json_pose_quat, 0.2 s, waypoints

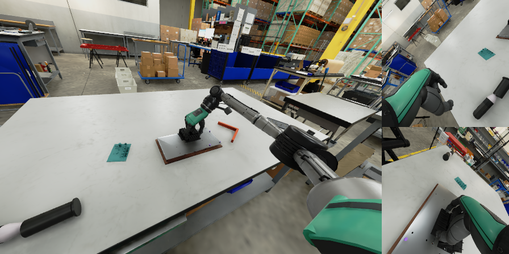R 588 -311 56, -1 -1 -100, 1 100 -2, 32, tips 15 14 124, 15 77 125, 7 45 63, -10 43 56, -22 41 51. L 504 324 287, 0 0 -100, -96 27 0, 21, tips 15 -22 124, 15 -72 126, 6 -44 74, -10 -41 66, -22 -39 59. Base. Head -28 22. Camera 197 -44 439, 69 -44 -58, -46 -88 12
{"right": {"position": [0.588, -0.311, 0.056], "rotation": [0.003, -0.007, -1.000, 0.007], "gripper": 0.032, "thumb": [0.015, 0.014, 0.124], "index": [0.015, 0.077, 0.125], "middle": [0.007, 0.045, 0.063], "ring": [-0.010, 0.043, 0.056], "little": [-0.022, 0.041, 0.051]}, "left": {"position": [0.504, 0.324, 0.287], "rotation": [0.001, -0.604, 0.797, 0.000], "gripper": 0.021, "thumb": [0.015, -0.022, 0.124], "index": [0.015, -0.072, 0.126], "middle": [0.006, -0.044, 0.074], "ring": [-0.010, -0.041, 0.066], "little": [-0.022, -0.039, 0.059]}, "base": [0.000, 0.000, 0.000], "head": [-0.493, 0.389]}

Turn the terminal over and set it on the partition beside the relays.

{"right": {"position": [0.587, -0.311, 0.050], "rotation": [0.002, -0.008, -1.000, 0.008], "gripper": 0.017, "thumb": [0.017, 0.032, 0.121], "index": [0.017, 0.059, 0.121], "ring": [-0.011, 0.044, 0.056]}, "left": {"gripper": 0.020, "index": [0.015, -0.071, 0.126], "ring": [-0.010, -0.040, 0.065]}}
